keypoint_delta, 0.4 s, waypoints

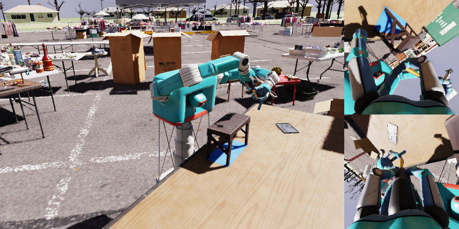R 442 371 1324, 47 76 45, -82 19 54, 28, tips 0 -20 122, 20 0 123, 0 21 122, -20 0 122. L 508 482 1389, -63 46 -62, 70 0 -71, 0, tips 0 4 110, 84 0 117, 0 -6 111, -84 0 117. Base. Camera 722, -1 38 93, 100 2 0

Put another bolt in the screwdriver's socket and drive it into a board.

R502502500488503508512497492t501524486i465498476m506469480r527497483 L500500501t500499500i500500500m500503498r500500500 B500500500
